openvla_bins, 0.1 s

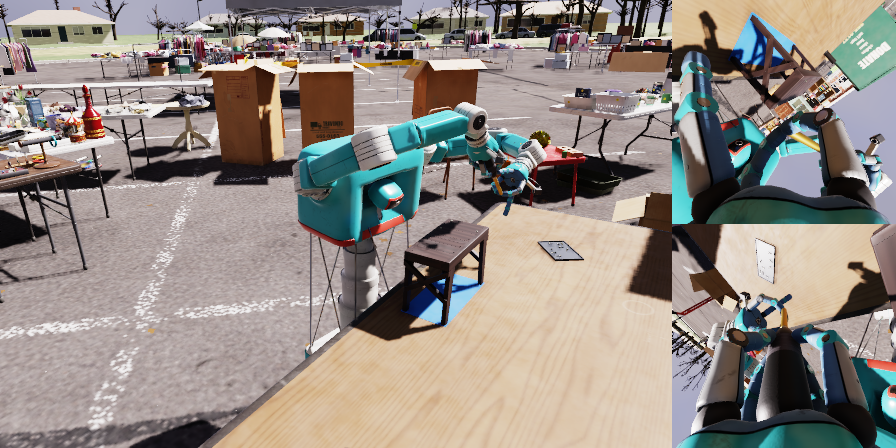R 453 -166 1366, 49 52 70, -81 -2 58, 28, tips 0 -20 122, 20 0 123, 0 21 122, -20 0 122. L 520 -91 1464, -62 68 -39, 70 26 -67, 0, tips 0 5 111, 89 0 114, 0 -6 111, -89 0 114. Base. Camera 722, -2 -93 -38

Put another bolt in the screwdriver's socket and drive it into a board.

128 128 128 128 128 128 25 128 128 128 128 128 128 128 128 129 128 128 128 128 128 129 128 128 128 0 128 128 128 128 128 128 128 128 128 128 128 128 128 128 128
